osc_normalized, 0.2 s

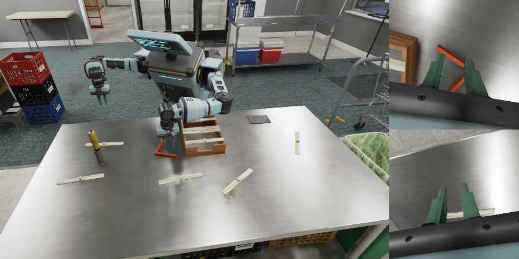R 411 -371 941, 0 -1 -100, -50 87 -1, 22. L 577 188 894, -1 0 -100, 56 -83 0, 33. Base. Camera 1382 661 1681, -74 -30 -60, -37 93 0

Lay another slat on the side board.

[0.000, 0.000, 0.000, 0.000, 0.000, 0.000, 0.61, 0.180, 0.197, -0.016, 0.001, -0.004, 0.013, 0.41, 0.000, 0.000, 0.000]
